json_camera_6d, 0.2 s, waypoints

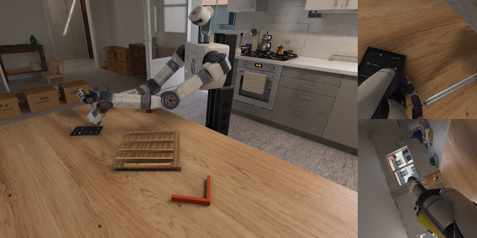R -592 -183 1244, -39 -46 -80, -88 45 16, 0, tips 68 94 79, 24 54 92, 5 47 87, -11 43 82, -29 47 77. L -467 -2 1217, -4 27 96, 84 -52 18, 0, tips 18 -41 106, 20 -53 108, 7 -45 64, -10 -43 56, -22 -41 51. Base. Camera 564, 1 -90 -43
{"right": {"position": [-0.592, -0.183, 1.244], "rotation": [-0.283, -0.765, 0.579, -0.878, 0.450, 0.165], "gripper": 0.000, "thumb": [0.068, 0.094, 0.079], "index": [0.024, 0.054, 0.092], "middle": [0.005, 0.047, 0.087], "ring": [-0.011, 0.043, 0.082], "little": [-0.029, 0.047, 0.077]}, "left": {"position": [-0.467, -0.002, 1.217], "rotation": [-0.545, -0.813, 0.204, 0.837, -0.518, 0.176], "gripper": 0.000, "thumb": [0.018, -0.041, 0.106], "index": [0.020, -0.053, 0.108], "middle": [0.007, -0.045, 0.064], "ring": [-0.010, -0.043, 0.056], "little": [-0.022, -0.041, 0.051]}, "base": [0.000, 0.000, 0.000]}

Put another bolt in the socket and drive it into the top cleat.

{"right": {"position": [-0.592, -0.183, 1.244], "rotation": [-0.284, -0.764, 0.580, -0.876, 0.452, 0.166], "gripper": 0.000, "thumb": [0.065, 0.095, 0.081], "index": [0.022, 0.052, 0.087], "middle": [0.005, 0.046, 0.080], "ring": [-0.011, 0.043, 0.076], "little": [-0.029, 0.047, 0.075]}, "left": {"position": [-0.468, -0.006, 1.219], "rotation": [-0.545, -0.813, 0.204, 0.838, -0.517, 0.176], "gripper": 0.001, "thumb": [0.019, -0.053, 0.099], "index": [0.021, -0.041, 0.099], "middle": [0.007, -0.045, 0.062], "ring": [-0.010, -0.043, 0.057], "little": [-0.021, -0.041, 0.051]}, "base": [0.000, 0.000, 0.000]}
